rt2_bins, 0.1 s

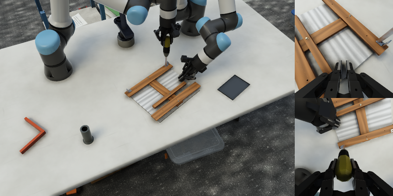R 296 107 196, 1 1 -100, -1 -100 -1, 33. L 414 145 32, -21 -57 -80, -94 34 0, 11. Camera 1210 -422 1073, -56 26 -78, 43 90 -1

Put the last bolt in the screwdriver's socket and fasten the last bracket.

0 128 128 128 128 128 128 189 128 128 128 128 128 128 222
